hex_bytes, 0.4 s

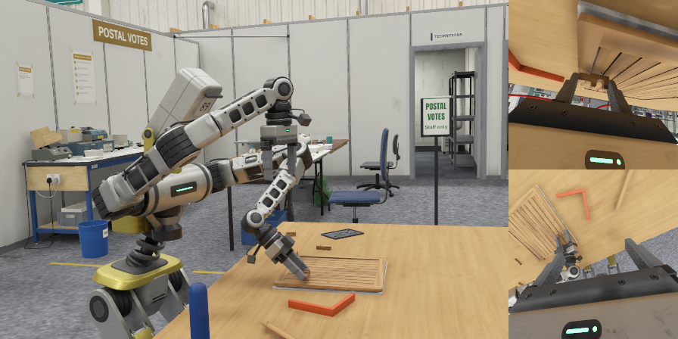R 60 167 1346, 0 100 0, -53 0 -85, 110. L 124 484 1518, 67 71 -20, 28 0 96, 53. Base. Camera 529, 0 12 99, 100 4 0

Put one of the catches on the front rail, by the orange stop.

8008008008008008000008248078328008008009CC800800800
